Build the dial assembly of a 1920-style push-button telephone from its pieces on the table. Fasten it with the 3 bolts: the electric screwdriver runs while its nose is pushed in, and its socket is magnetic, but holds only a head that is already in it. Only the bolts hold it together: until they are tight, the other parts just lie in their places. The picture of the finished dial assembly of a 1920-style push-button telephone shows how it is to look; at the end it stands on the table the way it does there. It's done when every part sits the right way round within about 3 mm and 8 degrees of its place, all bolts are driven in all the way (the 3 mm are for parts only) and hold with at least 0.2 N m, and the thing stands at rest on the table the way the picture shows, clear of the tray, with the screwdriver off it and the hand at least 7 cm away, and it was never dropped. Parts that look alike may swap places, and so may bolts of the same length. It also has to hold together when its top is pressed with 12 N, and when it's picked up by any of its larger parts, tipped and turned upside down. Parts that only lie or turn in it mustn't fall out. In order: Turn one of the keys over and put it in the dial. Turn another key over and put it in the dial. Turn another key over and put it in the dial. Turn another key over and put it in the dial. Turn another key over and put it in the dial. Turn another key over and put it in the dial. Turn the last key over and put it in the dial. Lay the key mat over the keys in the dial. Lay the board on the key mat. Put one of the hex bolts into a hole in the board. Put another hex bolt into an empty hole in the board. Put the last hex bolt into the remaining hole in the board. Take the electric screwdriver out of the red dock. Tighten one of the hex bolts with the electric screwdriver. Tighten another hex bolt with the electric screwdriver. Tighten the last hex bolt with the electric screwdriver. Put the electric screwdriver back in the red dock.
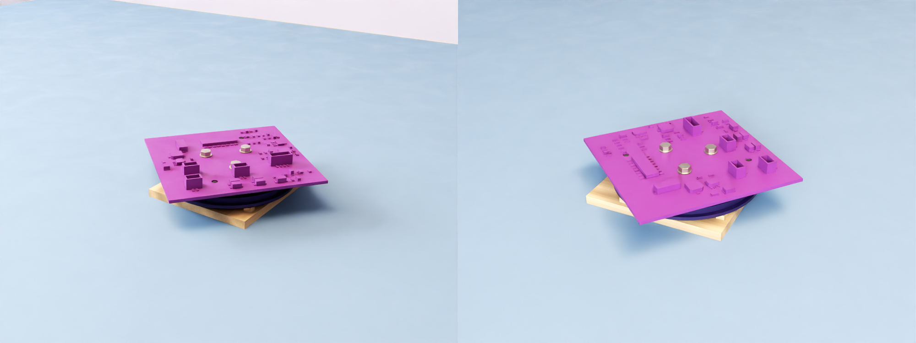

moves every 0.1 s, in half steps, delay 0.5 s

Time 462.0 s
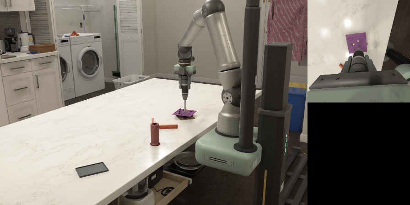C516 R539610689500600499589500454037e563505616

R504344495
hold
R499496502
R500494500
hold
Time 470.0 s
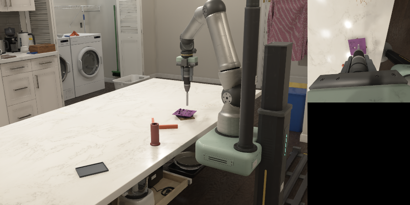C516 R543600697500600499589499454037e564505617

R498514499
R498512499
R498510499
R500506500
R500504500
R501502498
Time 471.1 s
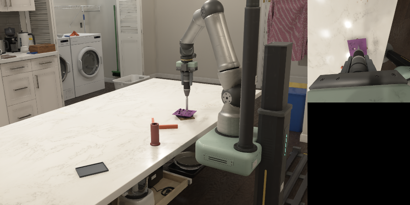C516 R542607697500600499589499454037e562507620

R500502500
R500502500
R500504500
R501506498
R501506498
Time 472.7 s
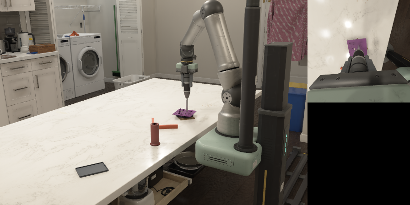C516 R543609696500600499589500454037e562507620

R501508498
R501508498
hold
R500508500
hold
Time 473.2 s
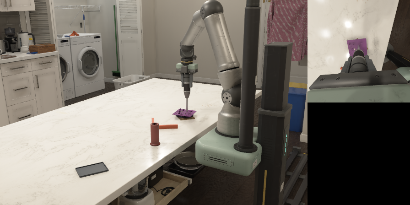C516 R542609696500600499589500454037e562507620

R501510498
hold
hold
hold
R500510500
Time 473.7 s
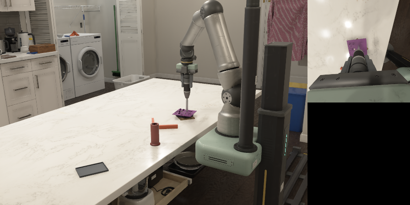C516 R542610696500600499589500454037e562507620

hold
hold
R501510498
R501510498500504500500
hold
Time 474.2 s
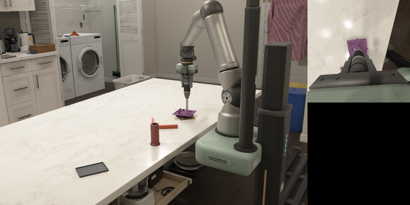C516 R543610696500600499589500454037e561507621

R500512500
hold
hold
R501510498
hold
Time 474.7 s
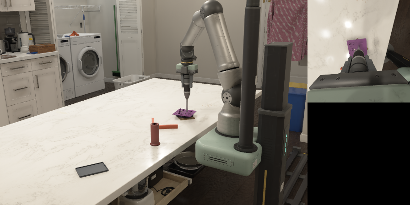C516 R543610696500600499589500454037e561507620

hold
hold
hold
hold
hold
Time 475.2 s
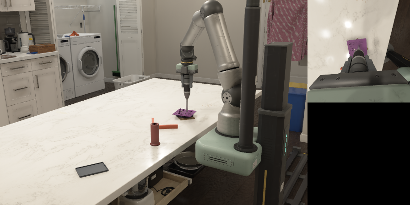C516 R543610696500600499589500454037e562507620

hold
hold
R500512500
R500516500
R500518500
hold
R500430500
R500296500
R504282495
R505392497
R500480503
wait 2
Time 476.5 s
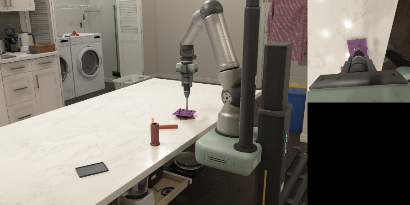C516 R542598697500600498589499454037e566504614

hold
hold
hold
hold
hold
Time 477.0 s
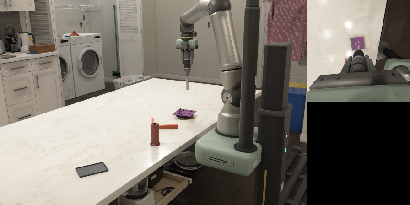C516 R543576696500600499589499453037e568503611

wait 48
R498498499
R496512499
R489530501
R480550498
R474566496
R473568498
R479564500
R487550499
R491536498
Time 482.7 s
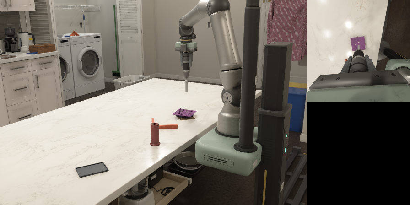C516 R540583696500600499589499453037e566504613

R496518499
hold
R501498498
hold
hold
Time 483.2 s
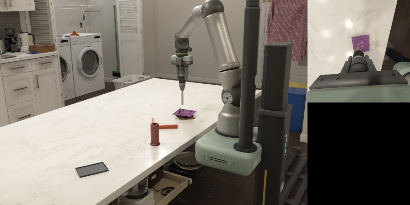C516 R535600696500600499589499453037e561506617

R500496500
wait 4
R500500500
R500506500
R498512499
R498514499
R499512502
R499510502
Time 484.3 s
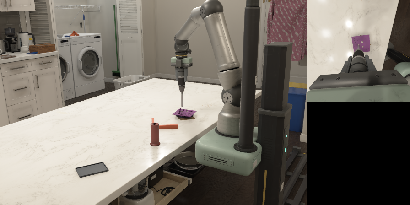C516 R535600696500600499589500453037e561506618

R500508500
R500506500
R500506500
hold
R498500499
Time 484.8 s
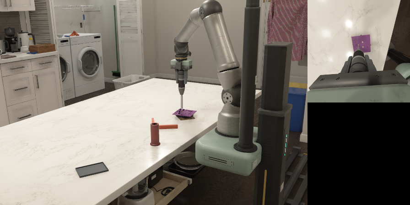C516 R535604696500600499589500453037e560507619

R498500499
R500502500
R500502500
R501502498
R501504498
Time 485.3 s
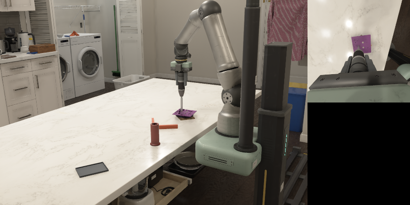C516 R535606696500600499589500453037e559507620

hold
R500506500
R500508500
hold
R500506500
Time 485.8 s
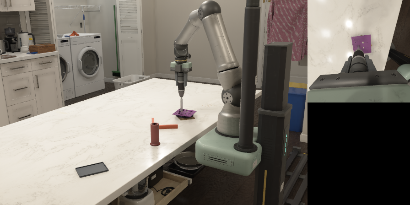C516 R535607696500600499589500454037e559507620

R500508500
R500506500
hold
hold
hold
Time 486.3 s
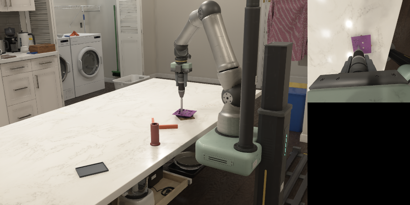C516 R535608696500600499589499454037e559508620

hold
hold
hold
R500506500
R500508500
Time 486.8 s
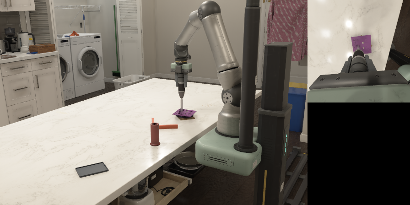C516 R535608696500600499589499454037e559508620

hold
R500508500
hold
R500508500
hold
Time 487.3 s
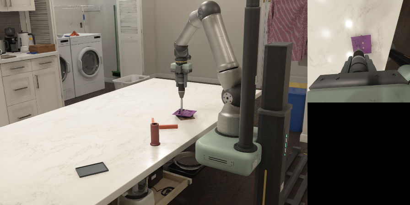C516 R535609696500600499589500454037e559508620

R500508500
hold
R500508500
hold
R498508499
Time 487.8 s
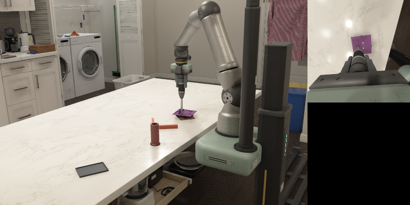C516 R535609696500600499589500454037e559508621

hold
R500508500
R500508500
hold
R500508500
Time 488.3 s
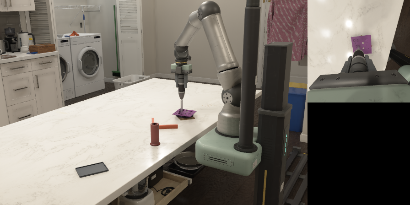C516 R535610696500600499589500454037e559508621

hold
hold
R498510499
hold
R500508500
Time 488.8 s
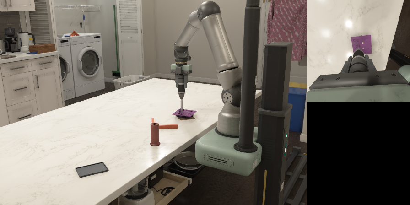C516 R535610696500600499589499454037e559508621

hold
hold
hold
hold
hold
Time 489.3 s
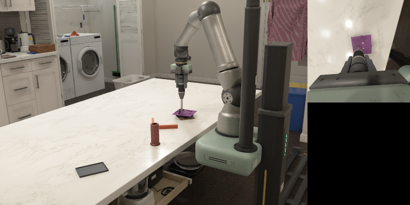C516 R535610696500600499589500454037e559508621

hold
hold
hold
R498512499
R498516499
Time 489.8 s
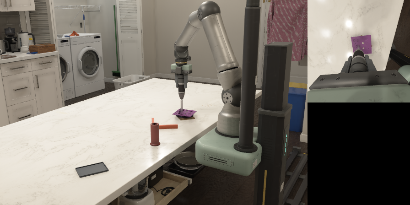C516 R535610696500600499589500454037e559508621

hold
R500484500
R499358502
R500256503
R504314501
R502440501
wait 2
